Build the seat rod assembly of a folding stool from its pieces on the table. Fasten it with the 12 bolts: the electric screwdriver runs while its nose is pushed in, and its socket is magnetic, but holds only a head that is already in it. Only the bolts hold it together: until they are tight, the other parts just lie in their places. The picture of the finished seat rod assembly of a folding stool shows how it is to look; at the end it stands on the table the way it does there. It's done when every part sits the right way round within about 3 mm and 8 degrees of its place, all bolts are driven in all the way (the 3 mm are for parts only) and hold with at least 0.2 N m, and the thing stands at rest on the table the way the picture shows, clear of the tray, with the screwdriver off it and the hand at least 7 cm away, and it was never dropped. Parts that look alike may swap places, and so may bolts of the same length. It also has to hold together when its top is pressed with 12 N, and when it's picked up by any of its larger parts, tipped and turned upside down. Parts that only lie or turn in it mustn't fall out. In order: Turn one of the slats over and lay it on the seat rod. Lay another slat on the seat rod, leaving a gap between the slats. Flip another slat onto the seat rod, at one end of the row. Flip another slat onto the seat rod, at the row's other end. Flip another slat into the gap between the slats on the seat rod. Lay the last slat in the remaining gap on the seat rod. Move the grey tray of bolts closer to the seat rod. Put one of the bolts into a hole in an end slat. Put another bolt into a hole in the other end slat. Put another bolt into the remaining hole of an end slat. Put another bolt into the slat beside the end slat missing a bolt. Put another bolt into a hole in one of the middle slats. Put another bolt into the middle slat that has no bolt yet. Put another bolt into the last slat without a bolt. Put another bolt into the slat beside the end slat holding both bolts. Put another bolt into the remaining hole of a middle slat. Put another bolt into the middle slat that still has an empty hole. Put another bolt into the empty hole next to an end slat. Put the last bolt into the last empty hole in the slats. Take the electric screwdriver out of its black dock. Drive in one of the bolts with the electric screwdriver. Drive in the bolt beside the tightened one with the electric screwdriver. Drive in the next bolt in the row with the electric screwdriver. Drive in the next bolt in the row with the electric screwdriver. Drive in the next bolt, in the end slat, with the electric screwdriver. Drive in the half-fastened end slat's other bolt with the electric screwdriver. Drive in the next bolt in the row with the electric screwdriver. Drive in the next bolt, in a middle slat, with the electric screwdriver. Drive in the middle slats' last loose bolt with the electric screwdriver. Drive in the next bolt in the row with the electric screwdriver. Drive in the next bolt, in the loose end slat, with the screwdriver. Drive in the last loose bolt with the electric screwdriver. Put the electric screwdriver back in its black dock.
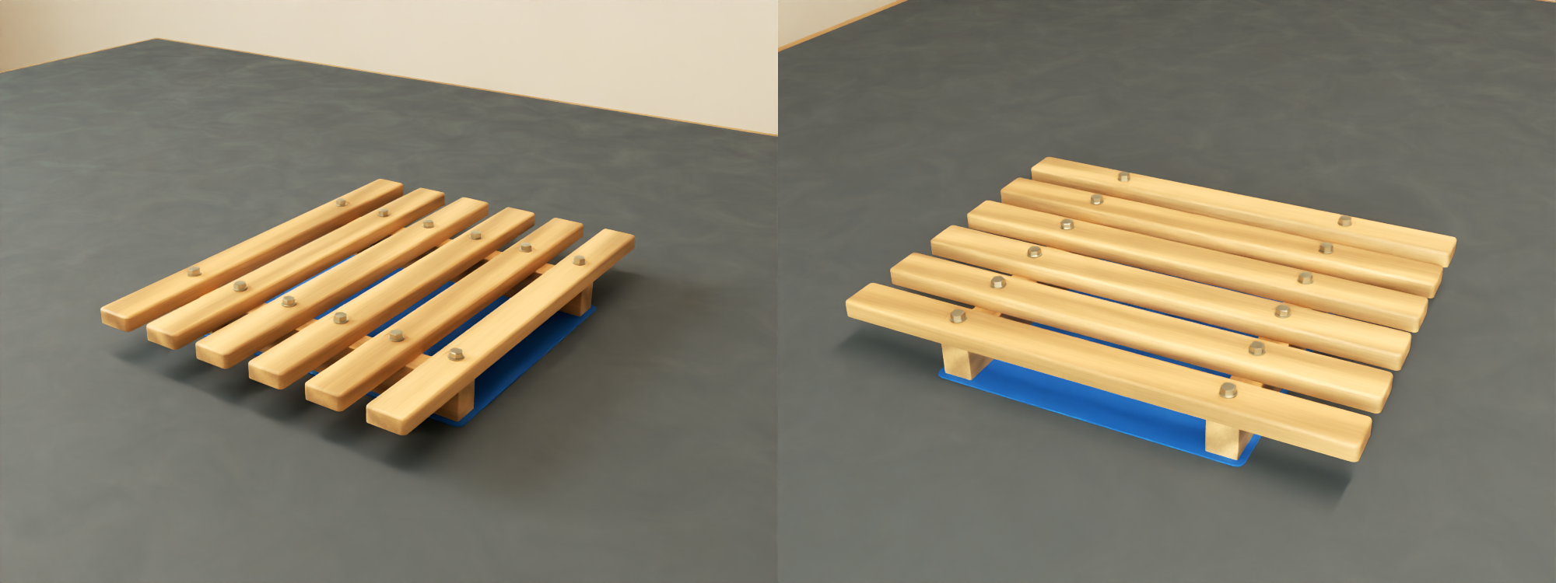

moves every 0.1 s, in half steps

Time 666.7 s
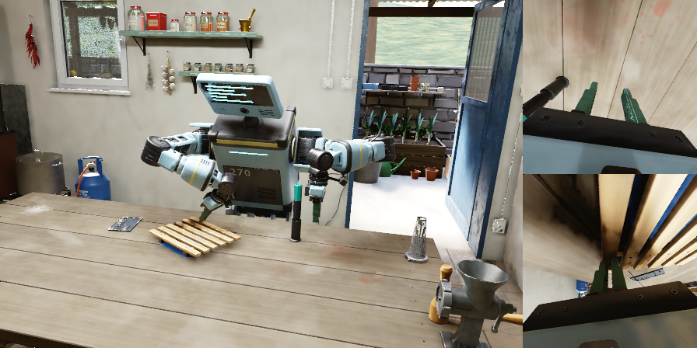C515 R442664653449581529451500413008e399588639 L552635588500600500475500403044e617578629

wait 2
R500502500
R500504500
R500506500
R500504500500500500515
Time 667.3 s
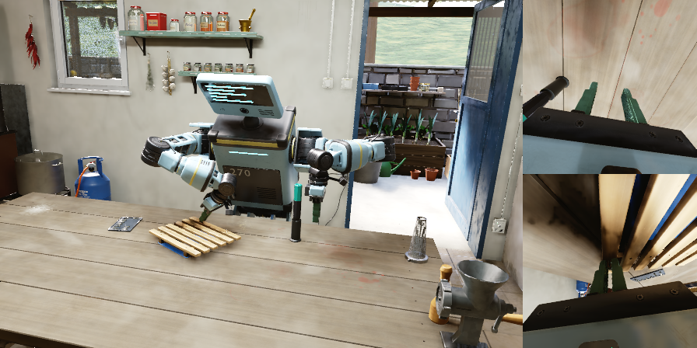C515 R442664653449581529451500413008e399589639 L552635588500600500475500403044e617578629

R500502500500500500506
hold
hold
hold
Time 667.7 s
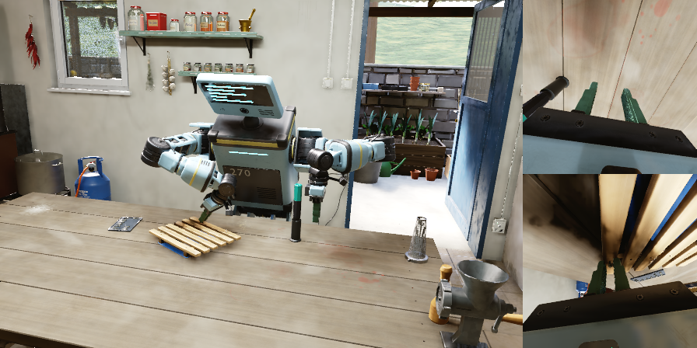C515 R442665653449581529451500413014e399589639 L552635588500600500475500403044e617578629

hold
hold
hold
hold
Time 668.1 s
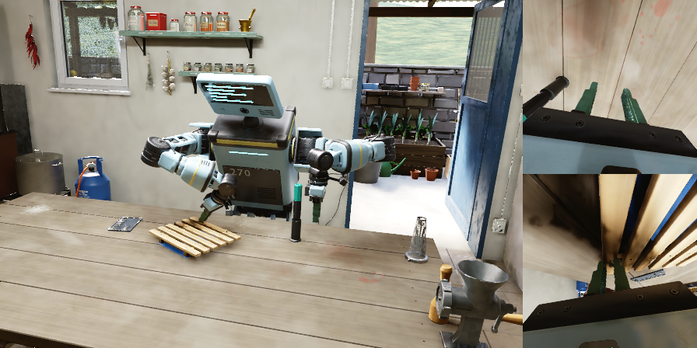C515 R442665653449581529451500413014e399589639 L552635588500600500475500403044e617578629

hold
hold
hold
hold
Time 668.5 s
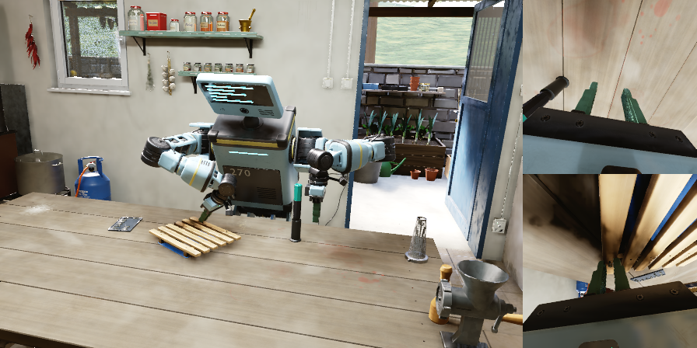C515 R442665653449581529451500413014e399589639 L552635588500600500475500403044e617578629

hold
hold
hold
hold
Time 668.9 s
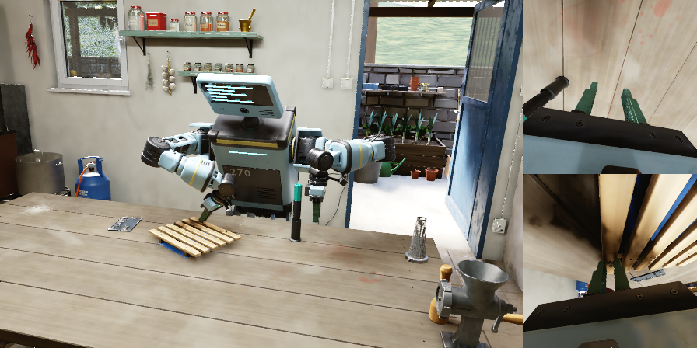C515 R442665653449581529451500413014e399589639 L552635588500600500475500403044e617578629

hold
hold
hold
hold
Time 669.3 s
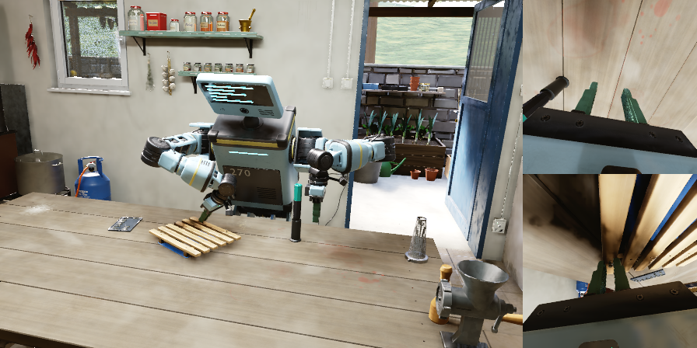C515 R442665653449581529451500413014e399589639 L552635588500600500475500403044e617578629

hold
hold
hold
hold
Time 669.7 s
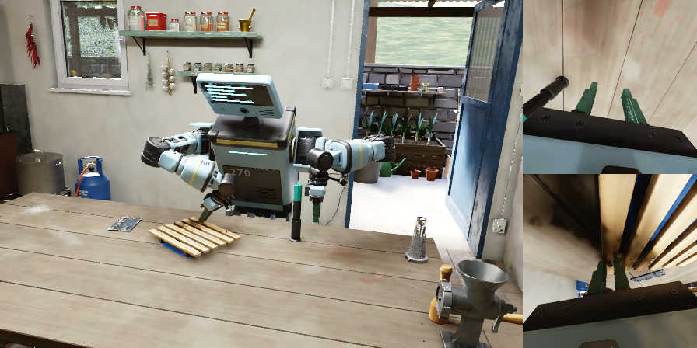C515 R442665653449581529451500413014e399589639 L552635588500600500475500403044e617578629

hold
hold
hold
hold
